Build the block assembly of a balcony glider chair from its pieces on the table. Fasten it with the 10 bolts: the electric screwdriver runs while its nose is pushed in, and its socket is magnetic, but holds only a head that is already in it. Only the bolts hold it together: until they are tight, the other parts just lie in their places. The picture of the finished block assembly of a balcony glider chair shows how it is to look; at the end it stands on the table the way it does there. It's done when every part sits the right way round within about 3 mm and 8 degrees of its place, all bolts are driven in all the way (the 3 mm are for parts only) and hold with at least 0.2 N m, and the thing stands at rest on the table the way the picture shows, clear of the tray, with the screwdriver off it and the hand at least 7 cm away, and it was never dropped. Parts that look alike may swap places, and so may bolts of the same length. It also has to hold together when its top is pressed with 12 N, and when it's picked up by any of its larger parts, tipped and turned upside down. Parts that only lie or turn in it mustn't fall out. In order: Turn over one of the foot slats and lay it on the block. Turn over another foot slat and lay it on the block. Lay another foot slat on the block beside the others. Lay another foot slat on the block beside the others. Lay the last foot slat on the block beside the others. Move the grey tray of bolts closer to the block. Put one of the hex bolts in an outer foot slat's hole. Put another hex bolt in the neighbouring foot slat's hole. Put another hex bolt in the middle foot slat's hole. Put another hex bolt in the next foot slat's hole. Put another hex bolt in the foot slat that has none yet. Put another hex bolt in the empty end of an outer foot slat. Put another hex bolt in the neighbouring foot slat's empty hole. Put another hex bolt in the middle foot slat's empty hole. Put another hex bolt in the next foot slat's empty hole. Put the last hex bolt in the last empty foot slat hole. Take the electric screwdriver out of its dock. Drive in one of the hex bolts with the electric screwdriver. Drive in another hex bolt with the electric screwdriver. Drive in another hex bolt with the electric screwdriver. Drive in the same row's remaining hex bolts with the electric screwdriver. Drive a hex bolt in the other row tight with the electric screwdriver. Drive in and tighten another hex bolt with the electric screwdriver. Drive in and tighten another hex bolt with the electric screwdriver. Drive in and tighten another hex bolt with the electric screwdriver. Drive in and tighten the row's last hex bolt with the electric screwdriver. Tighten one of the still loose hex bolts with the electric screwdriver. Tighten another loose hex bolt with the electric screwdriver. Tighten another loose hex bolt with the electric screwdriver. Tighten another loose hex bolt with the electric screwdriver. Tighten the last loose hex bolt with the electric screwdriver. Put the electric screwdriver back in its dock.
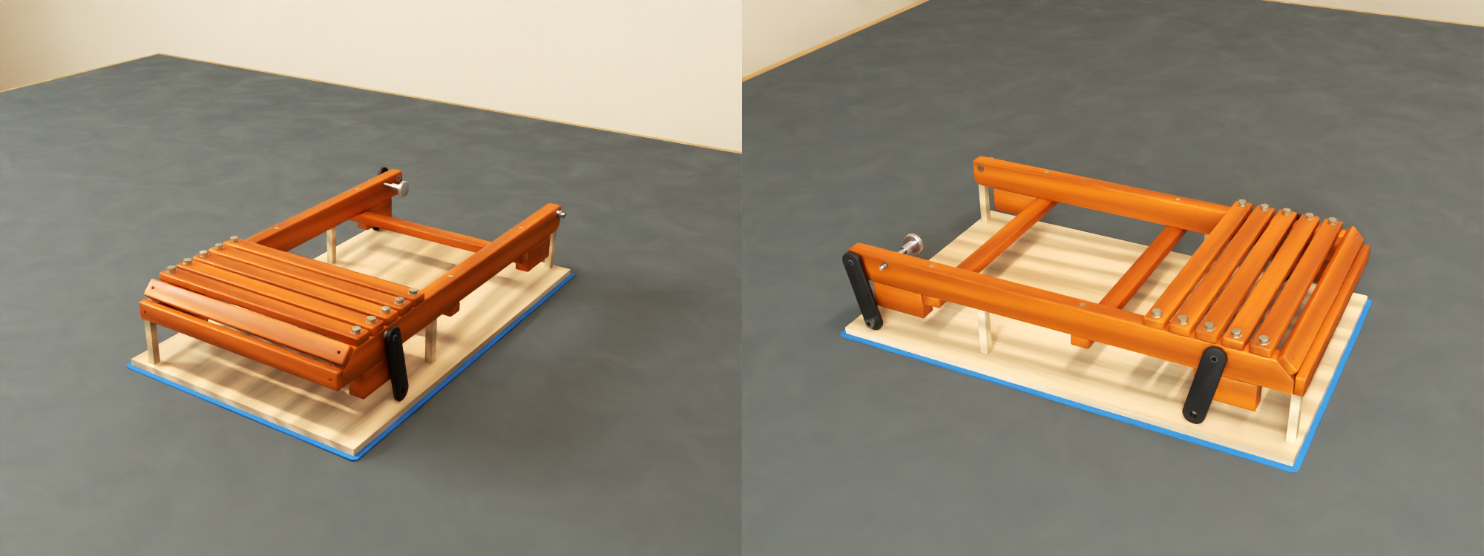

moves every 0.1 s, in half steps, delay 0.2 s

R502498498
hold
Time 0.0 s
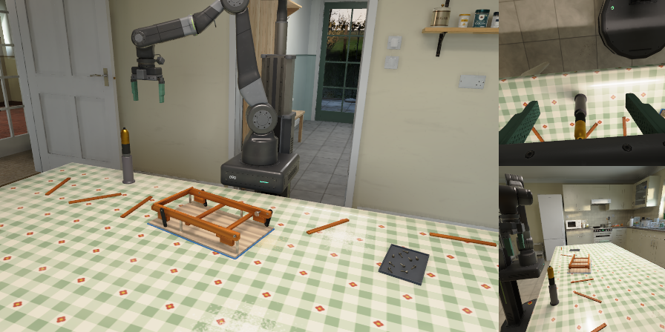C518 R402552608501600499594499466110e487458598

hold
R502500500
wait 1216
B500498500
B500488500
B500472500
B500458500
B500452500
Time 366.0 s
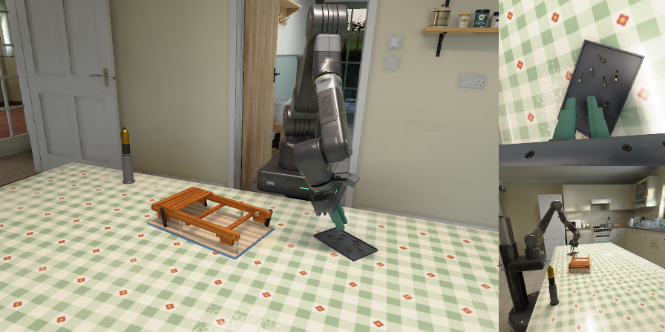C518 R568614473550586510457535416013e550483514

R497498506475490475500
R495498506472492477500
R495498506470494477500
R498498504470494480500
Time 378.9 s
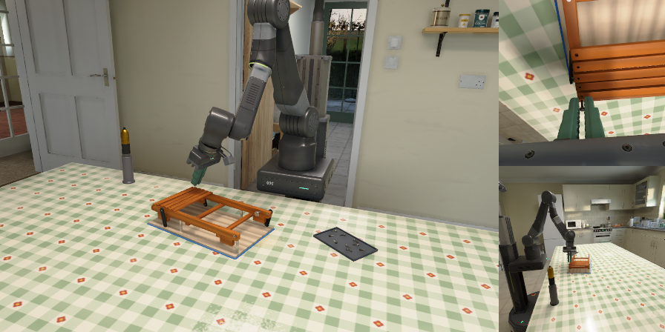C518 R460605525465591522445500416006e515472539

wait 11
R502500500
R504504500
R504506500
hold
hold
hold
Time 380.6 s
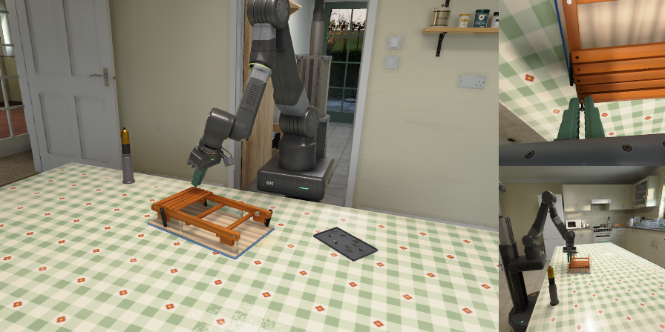C518 R460606525465591522445500416006e515473538

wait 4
R502502500
R502504500
R502504502
hold
R498500502
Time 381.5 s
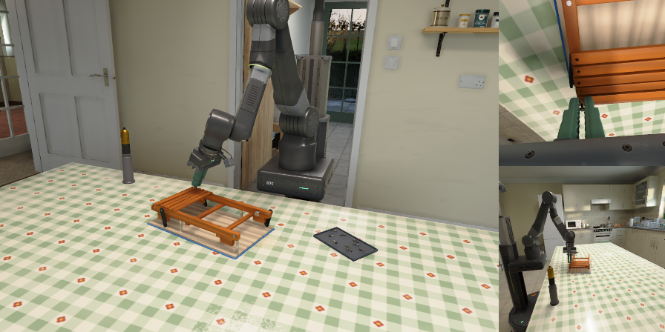C518 R460607524465591522445500416006e514473538

hold
hold
R500498502
R502500502
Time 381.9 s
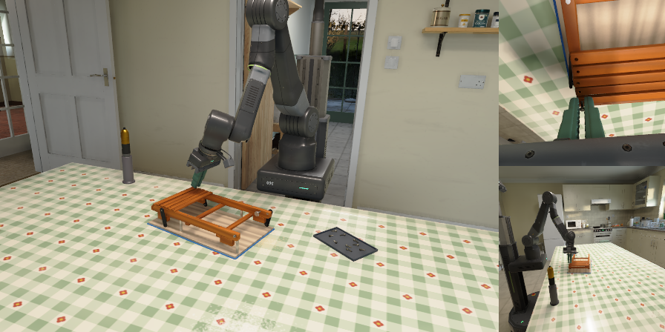C518 R459607525465591522445500416006e514474538

R504504500
hold
R504500500
hold
hold
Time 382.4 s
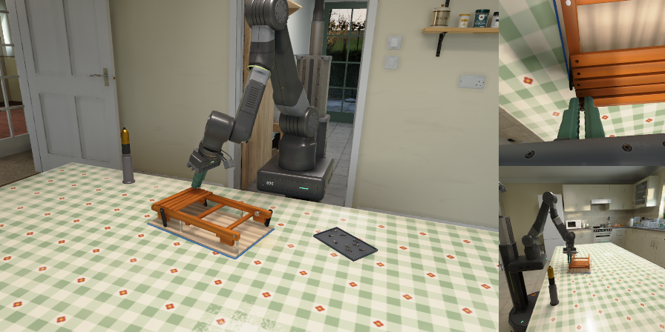C518 R460608525465591522445500416006e513474537

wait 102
R502498502500500500514
R502498502500500500507
hold
R500500500
hold
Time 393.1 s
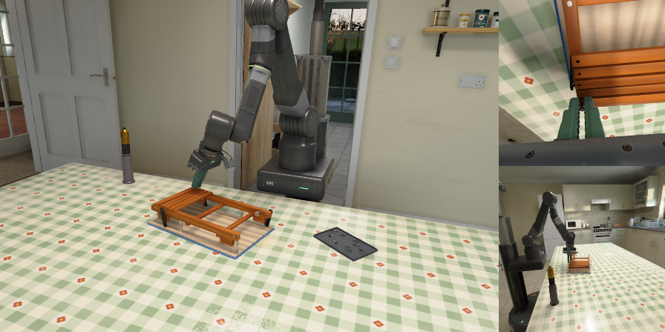C518 R460608525465591522445500416006e514474537

hold
R504494500
R508482499
R517470494
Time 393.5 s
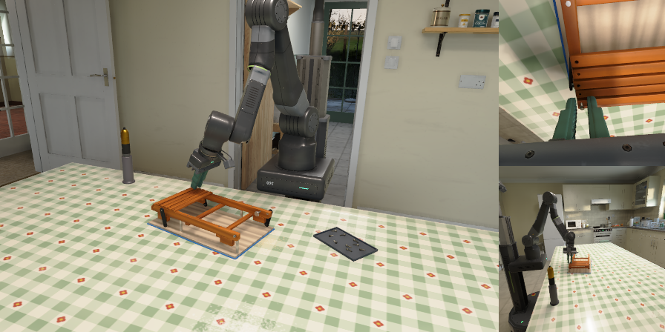C518 R460607524465591522445500416013e514474537

R534462486505498494500
R553458476507494489500
R572462468512490481500
R585472461515486476500
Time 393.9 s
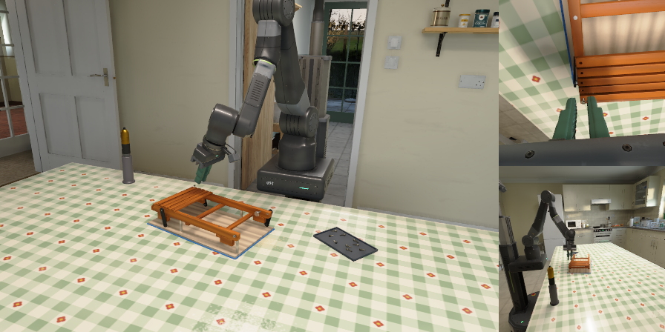C518 R467600521468592524447504415013e521470540

R591484458516486470500
R591492460514484467500
R591498462512484467500
R589502464512484467500
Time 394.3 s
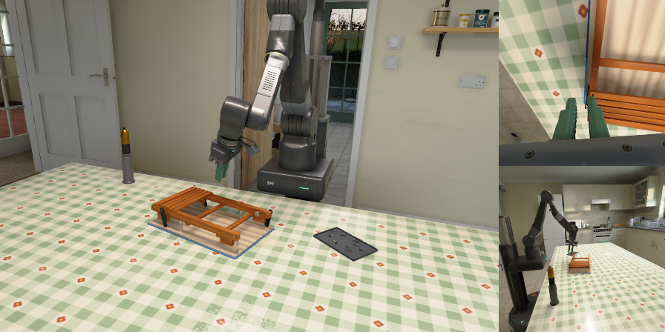C518 R485596512484594531460523411013e529469538

R584504465510484467500
R578506467506484466500
R574506468504484466500
R570508470504482466500
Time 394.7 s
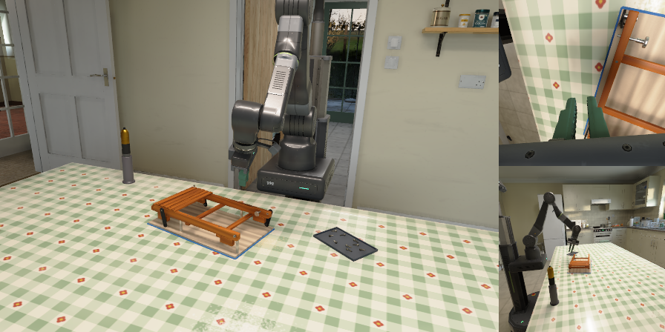C518 R503596504502593536478536409013e533471532

R570510470502482466500
R570510470500484466500
R570510472500484466500
R567510473498484466500
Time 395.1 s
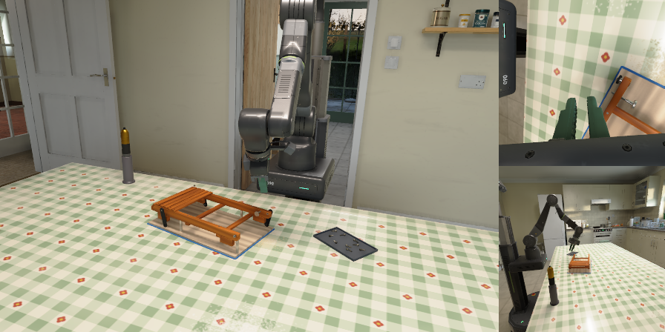C518 R518598497520590539499540408013e535475526

R563510473496484465500
R561512475496484465500
R561512477494484467500
R561512477494484467500
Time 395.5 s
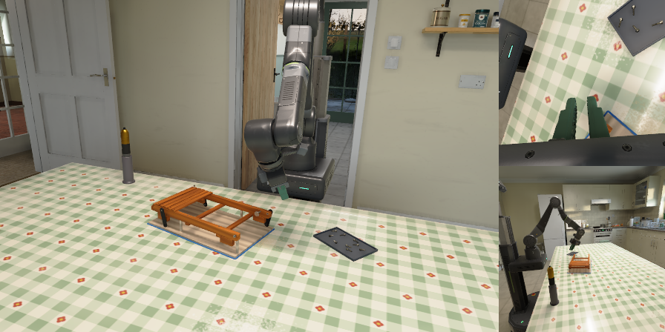C518 R532601491536584541520536409013e537480519

R559512477492484467500
R557518478492484467500
R555524478490484467500
R553528478490486467500
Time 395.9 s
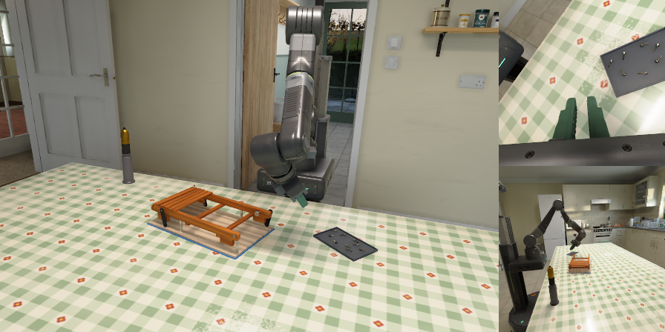C518 R545604485551576542539523411013e538486512

R553530476490486467500
R553534478491488469500
R546544483495490473500
R535548490496492479500
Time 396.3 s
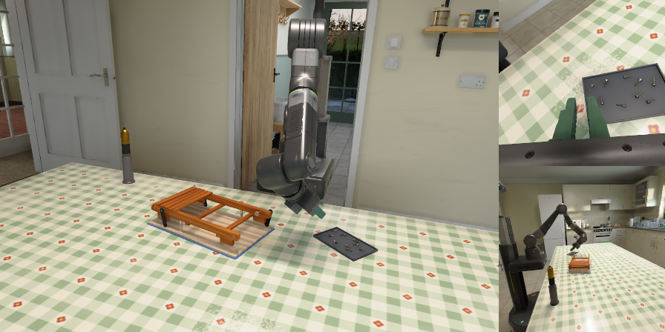C518 R556611480563565543552506415013e539495503

R519540494
R506526499498500496500
R500512502
hold
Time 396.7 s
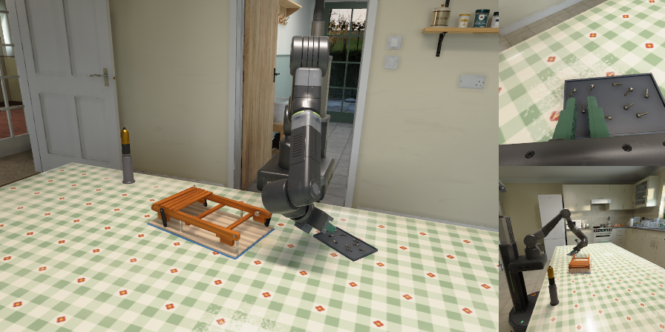C518 R561620478567559544555499417013e540504496

hold
hold
hold
R500498502
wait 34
R502502502500498500500
R506508505500494500500
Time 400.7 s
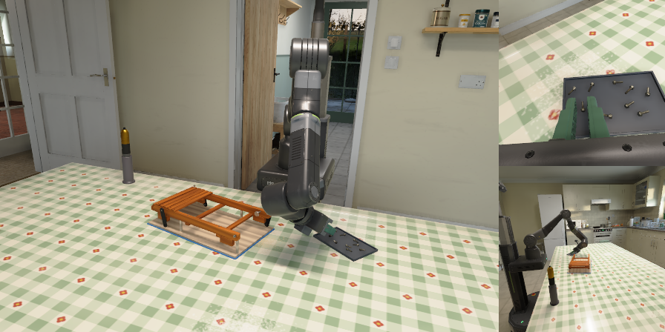C518 R561620478568559544555499417013e540505496

R506512505500492500500
R504514504
R502512502
hold
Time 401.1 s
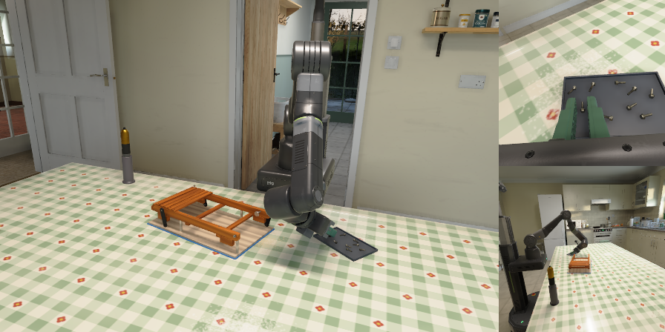C518 R562623479566559547559499419013e541507495

R500500502
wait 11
R500500502500500500487
hold
hold
hold
hold
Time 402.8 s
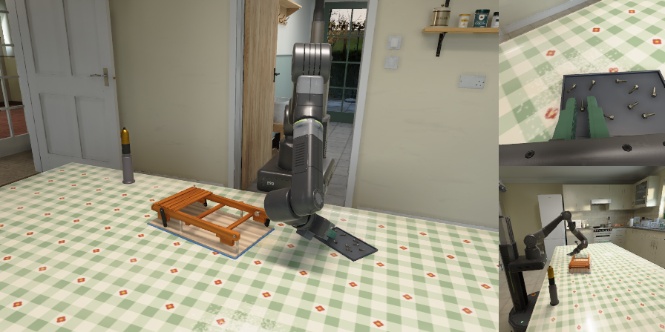C518 R562624479566559547559499419013e541508494

hold
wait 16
R500498502
R500488502
R498472504500500502500
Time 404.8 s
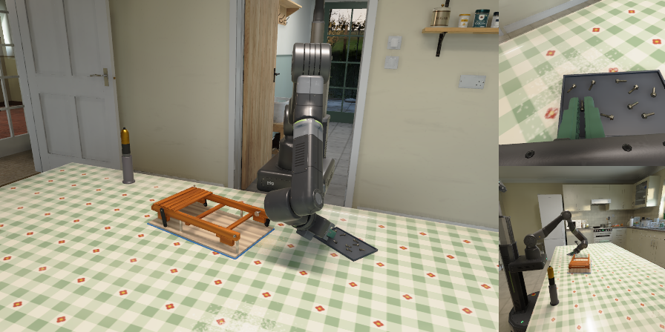C518 R562624479566559547559499419006e541508494

R485454508499504508500
R468444514500508516500
R453444521505510527500
R445452526509512531500
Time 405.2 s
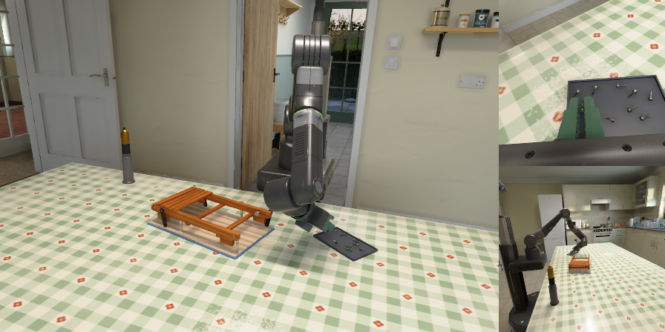C518 R560617480564562546557502418006e541503497

R443460528508514533500
R441466527508516533500
R443470528508516533500
R443476528508516533500
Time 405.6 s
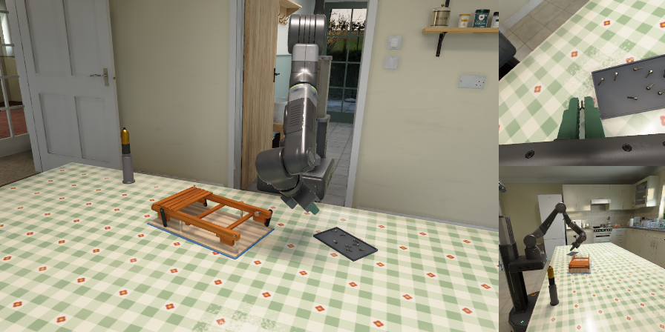C518 R547606486552574543544520412006e539487510

R441480527508516533500
R439482527506516535500
R439484527504516535500
R438484529504516533500
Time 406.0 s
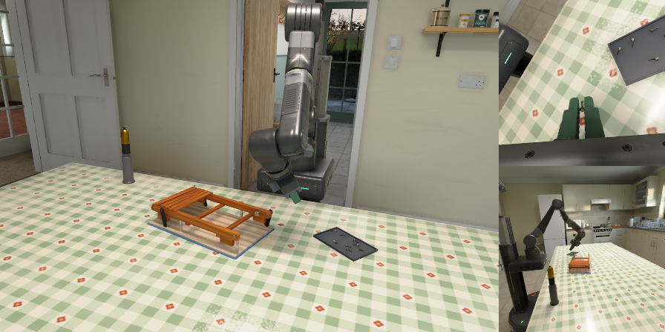C518 R534602491538582542526534410006e537480518

R434484531502518532500
R434482531500518534500
R432484531500518534500
R430486530500518534500
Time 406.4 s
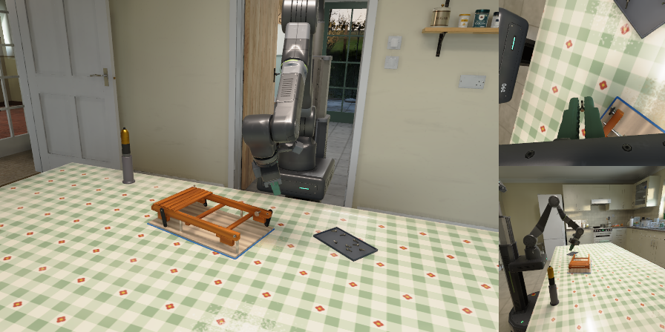C518 R522599497525588540507540408006e536476524

R428486532498518534500
R428486534496516534500
R425486536494516534500
R423488536494518534500
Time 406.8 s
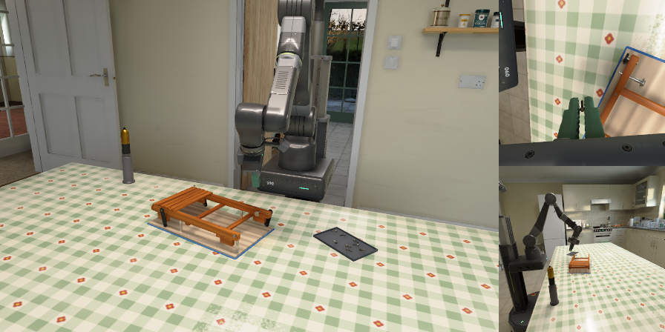C518 R504595504505593537482537409006e534471533

R421488537492518533500
R419490539490518533500
R415496541488518533500
R413506540486516531500
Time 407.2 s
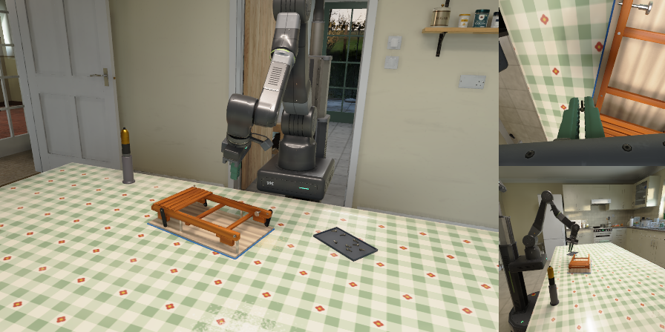C518 R488593512487594532462525411006e531467540

R411516540484516530500
R413526538485514528500
R436540529488510521500
R464546516492506513500
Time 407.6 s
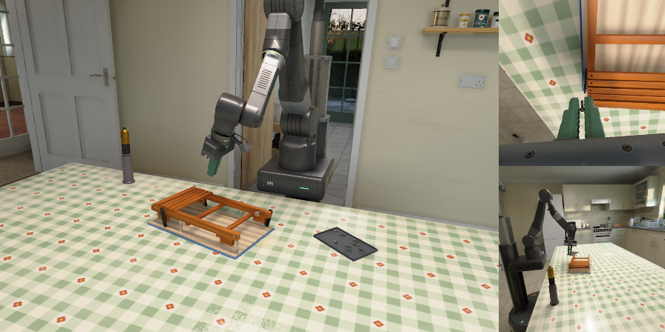C518 R471595520472592526449509415006e526467542

R485540506
R498528502
R502516500
R502508500
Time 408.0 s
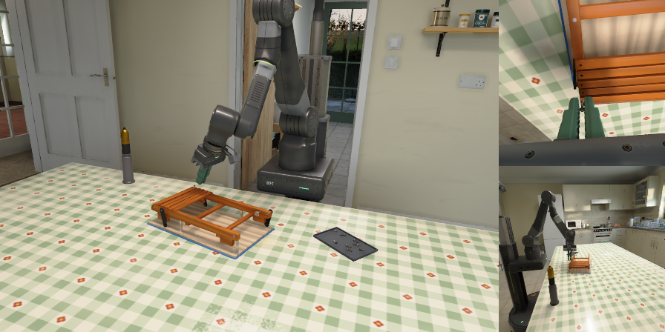C518 R464604523466591523445501416006e518472538

hold
R500500502
hold
hold
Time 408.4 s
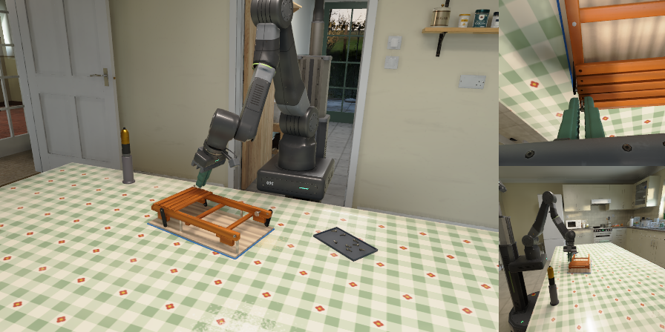C518 R464606523466591523445501416006e517473537

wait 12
R502502500
R502506498
R500506498
hold
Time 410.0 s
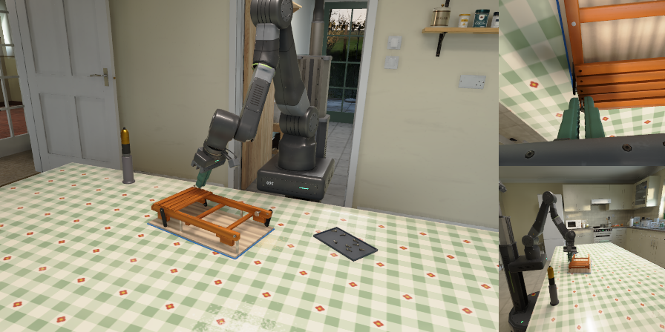C518 R464606522466591523445501416006e517473536

R500500502
R502500504
hold
R500500502
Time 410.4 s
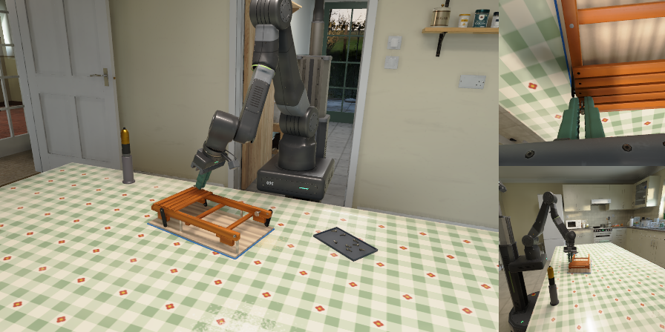C518 R463607522466591523445501416006e516473536

hold
R502502500
R502502500
hold
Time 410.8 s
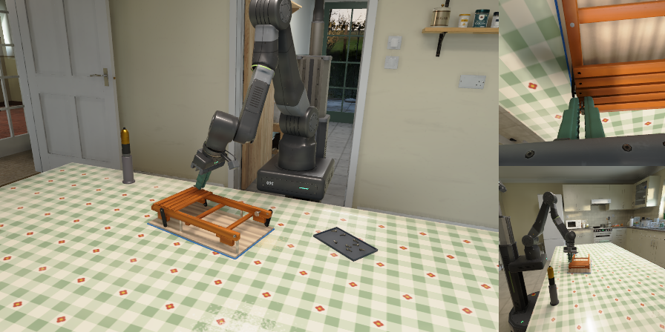C518 R463607522466591523445501416006e516474536

hold
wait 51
R502498502500500502514
R502498502500500502507
hold
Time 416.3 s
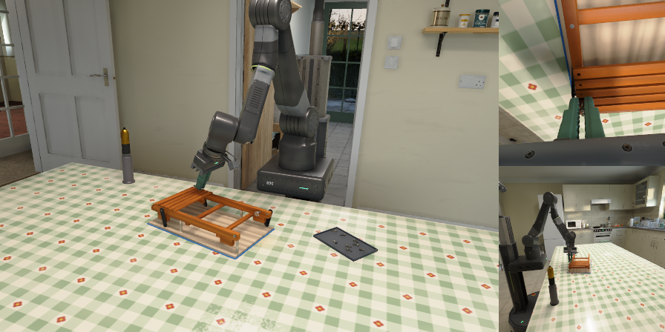C518 R463607522466591523445501416006e516474536

hold
hold
hold
hold
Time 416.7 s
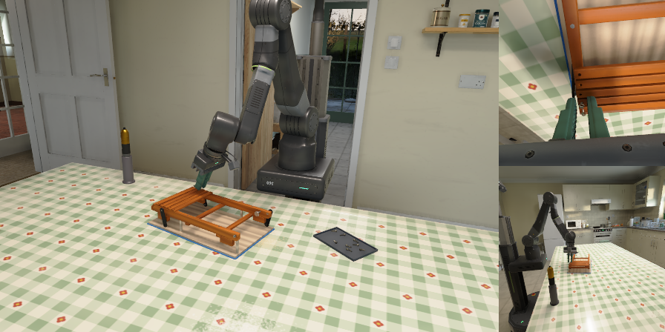C518 R463607522465591523445501416013e516474536

R504490498
R511478493
R524466487502496496500
R536458480507488493500
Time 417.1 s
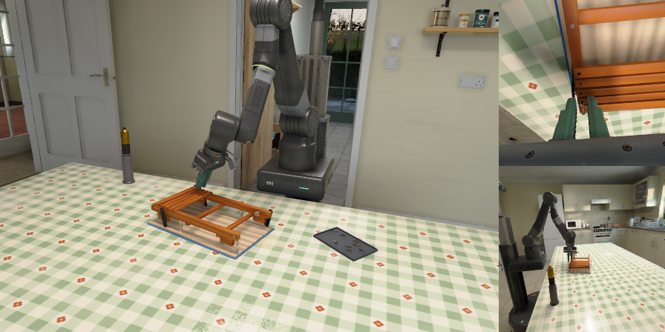C518 R464606522465591523445500416013e516473536

R547462475513480491500
R556472472519476488500
R558482470522474486500
R559486473522472486500
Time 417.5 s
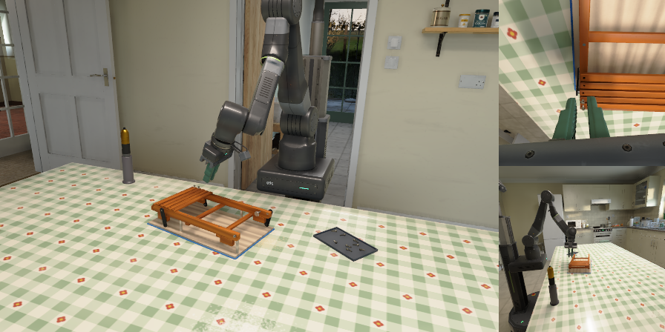C518 R472598517467591526455509411013e524469539

R559488473520472486500
R557492472520472486500
R556496472520472484500
R555500474520474484500
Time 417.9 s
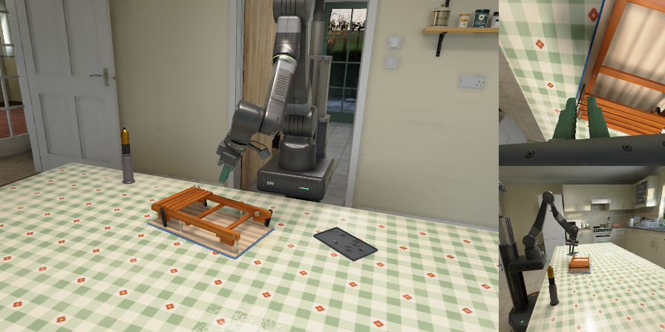C518 R486595510470589534479529407013e533470534

R555502476518474484500
R555506476518474482500
R553504476518474480500
R551502476518474482500
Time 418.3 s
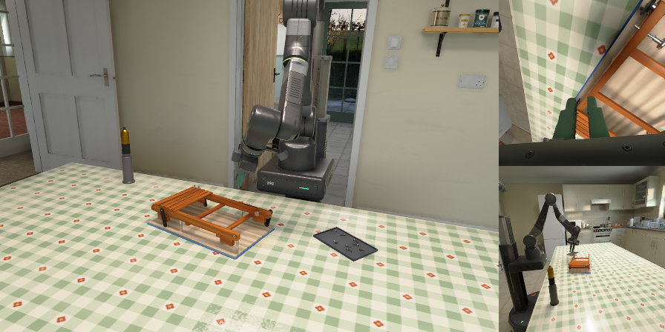C518 R496596504473587540499542409013e537472530

R551502476516474482500
R551504476516474480500
R551506476517474478500
R551506476516474480500
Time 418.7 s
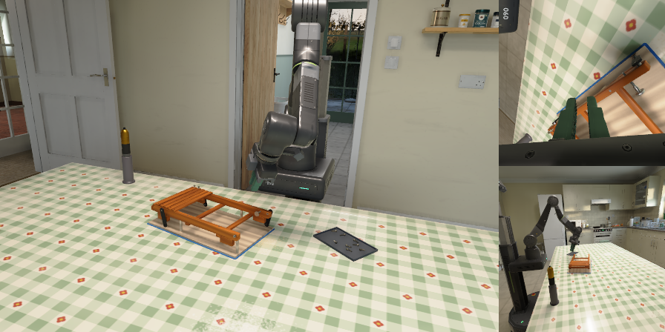C518 R507597498477585547523552417013e542475524

R549504477516474480500
R549506477517474478500
R547506477517476478500
R549506477515476478500
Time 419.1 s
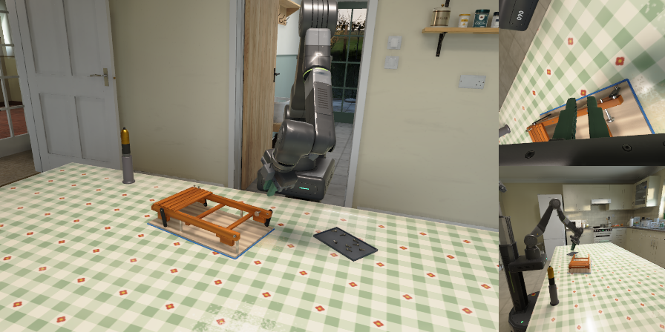C518 R519598492480582554550556433013e548480517

R549506477515476478500
R547506477515476478500
R547508477515476476500
R547508477515476476500
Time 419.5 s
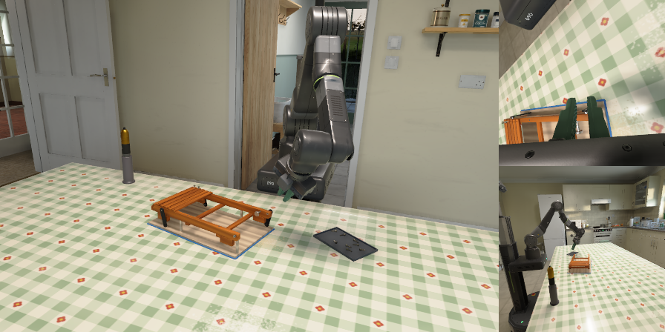C518 R530600486483578560569553451013e553485511

R547508479515476476500
R545508479515476476500
R545508479515476476500
R543510479515478476500
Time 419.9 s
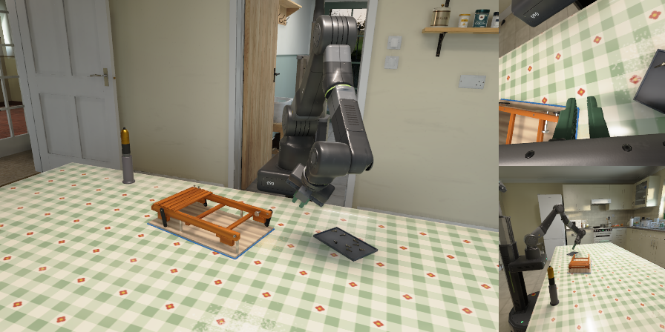C518 R539602482485575565584544468013e557490507

R543512479513478475500
R540516480513476473500
R540520480513478473500
R541524478513478473500
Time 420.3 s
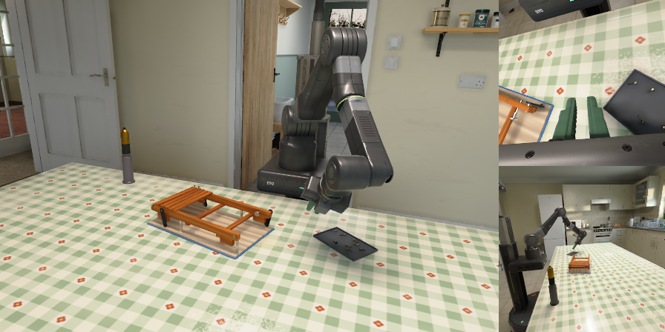C518 R548604476487570570595530488013e562497502

R541524478513478473500
R542526481515480476500
R538534482516482480500
R534544486516484484500
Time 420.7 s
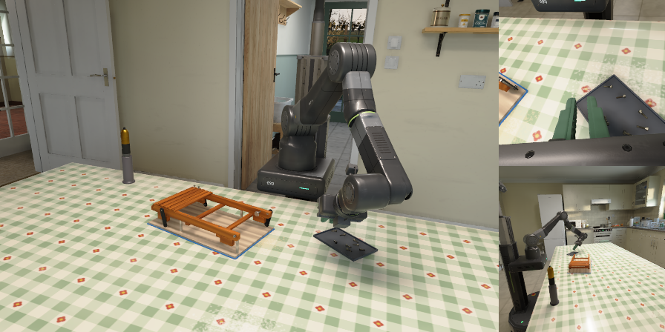C518 R557610471488565575599511506013e567507496

R521542494509490489500
R506532501
R498518502500500498500
hold
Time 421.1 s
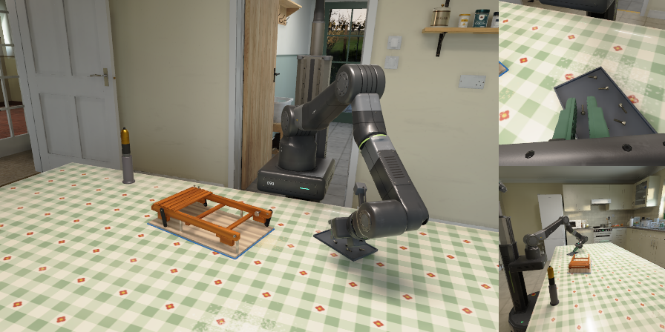C518 R563619469487559580599499516013e572521490

hold
hold
hold
hold
hold
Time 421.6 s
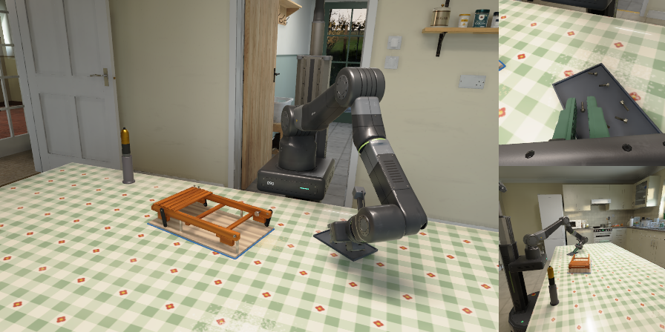C518 R563620468488559580599499516013e572522489

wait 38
R500502504500498500500
R499510510500496500500
R499514510500494500500
R499516508
R500514504
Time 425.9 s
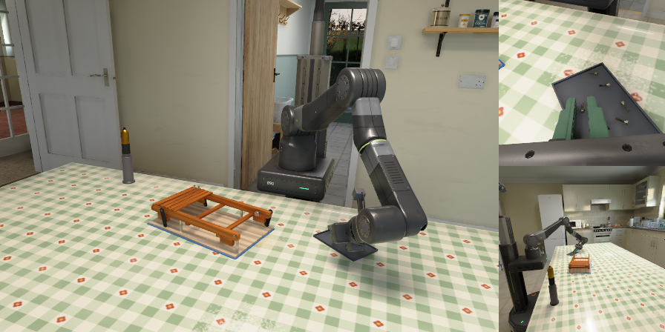C518 R563622469486559580598499518013e573522489

hold
hold
hold
hold
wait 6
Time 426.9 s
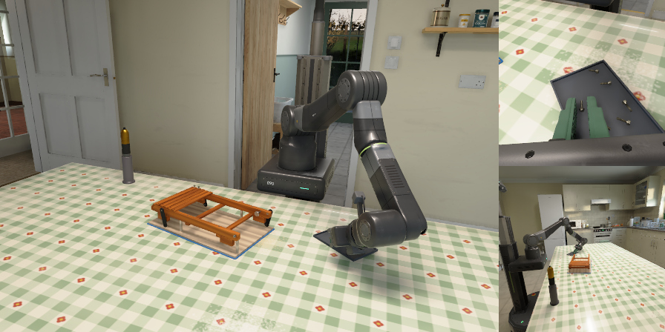C518 R563624470485559580598499519013e574523489

hold
hold
hold
hold
hold
R500502502498500500487
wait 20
